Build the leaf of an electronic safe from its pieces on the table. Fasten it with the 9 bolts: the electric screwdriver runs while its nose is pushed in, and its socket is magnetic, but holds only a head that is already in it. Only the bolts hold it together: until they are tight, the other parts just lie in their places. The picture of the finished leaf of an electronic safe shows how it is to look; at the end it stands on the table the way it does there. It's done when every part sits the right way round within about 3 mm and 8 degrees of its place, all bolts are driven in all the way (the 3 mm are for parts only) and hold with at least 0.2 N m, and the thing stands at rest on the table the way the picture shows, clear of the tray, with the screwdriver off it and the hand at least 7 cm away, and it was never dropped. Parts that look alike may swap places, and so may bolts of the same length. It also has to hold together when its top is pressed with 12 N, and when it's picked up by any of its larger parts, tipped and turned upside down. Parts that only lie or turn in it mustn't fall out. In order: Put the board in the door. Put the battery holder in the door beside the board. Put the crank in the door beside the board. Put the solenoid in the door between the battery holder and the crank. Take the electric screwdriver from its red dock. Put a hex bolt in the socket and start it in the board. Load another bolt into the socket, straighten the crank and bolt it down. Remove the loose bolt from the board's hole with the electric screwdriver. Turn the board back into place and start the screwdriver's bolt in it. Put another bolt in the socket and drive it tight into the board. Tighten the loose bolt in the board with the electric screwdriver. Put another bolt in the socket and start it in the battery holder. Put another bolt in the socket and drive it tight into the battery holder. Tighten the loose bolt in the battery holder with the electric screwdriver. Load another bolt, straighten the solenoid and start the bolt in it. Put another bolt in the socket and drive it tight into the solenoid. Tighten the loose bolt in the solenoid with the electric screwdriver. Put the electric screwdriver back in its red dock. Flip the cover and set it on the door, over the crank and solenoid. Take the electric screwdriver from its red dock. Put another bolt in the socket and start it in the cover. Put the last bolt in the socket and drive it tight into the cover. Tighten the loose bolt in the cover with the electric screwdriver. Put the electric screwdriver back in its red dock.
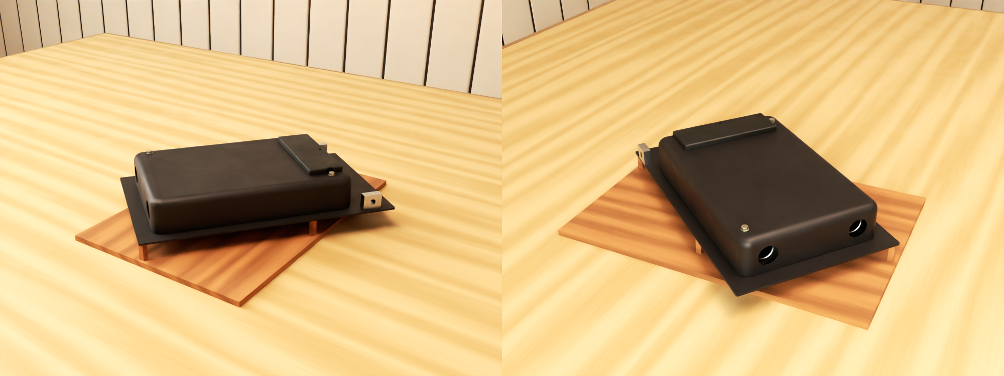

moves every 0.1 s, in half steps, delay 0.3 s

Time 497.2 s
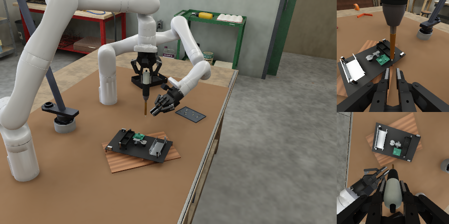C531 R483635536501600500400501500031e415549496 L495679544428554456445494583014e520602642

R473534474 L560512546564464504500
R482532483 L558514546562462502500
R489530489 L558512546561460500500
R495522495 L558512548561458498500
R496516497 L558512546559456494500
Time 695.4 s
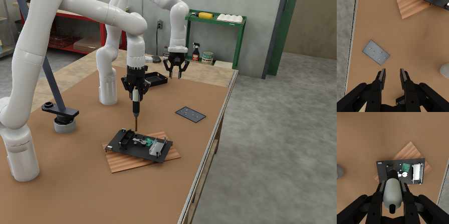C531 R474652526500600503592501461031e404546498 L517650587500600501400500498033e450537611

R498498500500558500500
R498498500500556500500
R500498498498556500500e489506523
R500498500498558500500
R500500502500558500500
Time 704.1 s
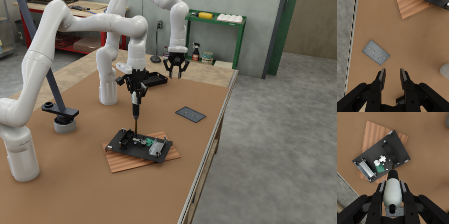C531 R474655526499600497433502574031e397573540 L517650587500600501400500498033e450537611

hold
hold
hold
hold
hold
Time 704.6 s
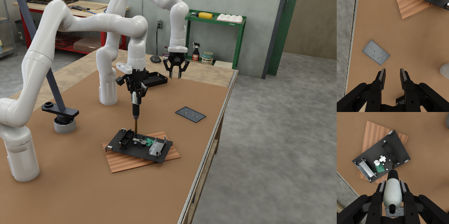C531 R474655526499600497433502574031e397573540 L517650587500600501400500498033e450537611

hold
R500498500500496500500
R500500500500480500500
R500500500500460500500
R498500500500436500500e492448453
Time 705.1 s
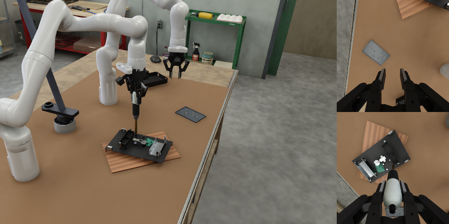C531 R474655526499600497433502574031e397573540 L517650587500600501400500498033e450537611

R498500500500422500500e494420421
R498500498502416500500e502416406
R498500498502416500500e511428403
R498500498502418500500e517440405
R498500500500420500500e522452410
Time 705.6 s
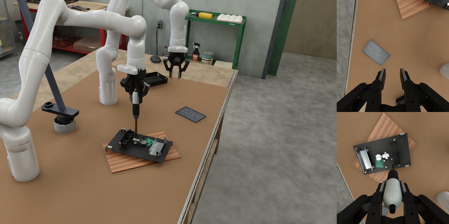C531 R474655526501600497408502540031e396563531 L517650587500600501400500498033e450537611

R498500498500420500500e525460415
R498500498502420500500e527470421
R498500498502422500500e528476425
R498500498502422500500e529482431
R500500498502424502500e531488435
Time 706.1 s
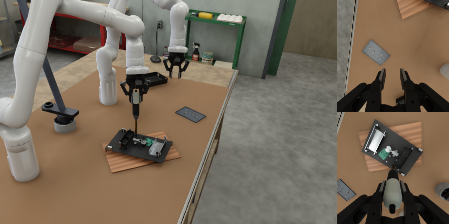C531 R473655526503600498406502466031e400549508 L517650587500600501400500498033e450537611

R500500498502424502500e534492438
R500500500500424502500e532496442
R498500500500424500500e532498444
R500500498502426502500e536502444
R500500498502426502500e540506445
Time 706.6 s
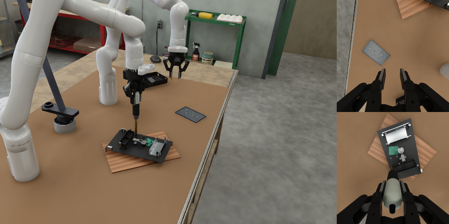C531 R474655526503600500451502413031e408544491 L517650587500600501400500498033e450537611

R500500500500424502500e542510445
R498500500500422502500e546514444
R500500500500422502500e550520442
R500500500500422502500e556526441
R500500500500420502500e560534441
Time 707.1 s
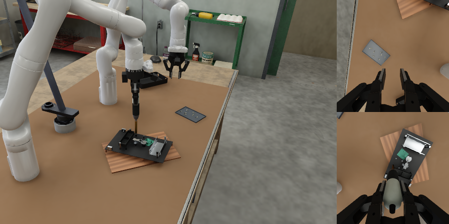C531 R473655526503600502518501402031e417545477 L517650587500600501400500498033e450537611

R500500500500424502500e555534449
R502500500500432502500
R500498500500438502500
R500498500500440500500
R500498500500438500500
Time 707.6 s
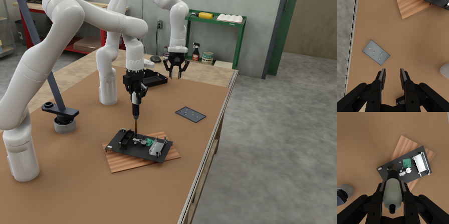C531 R473655526501600503578501438031e430551461 L517650587500600501400500498033e450537611

R500498502498438502500
R500498502498440502500e528522488
R500498500500440500500
R500498500500440502500
R500498500500440502500
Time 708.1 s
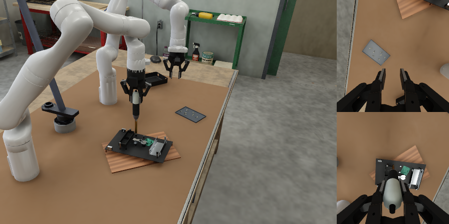C531 R474655526499600502600501490031e436556458 L517650587500600501400500498033e450537611

R500498500500438500500
R500498500500438502500e528528486
R500498502498438502500e547548482
R498500502498430502500e564570476
R500498502500422502500e570584477
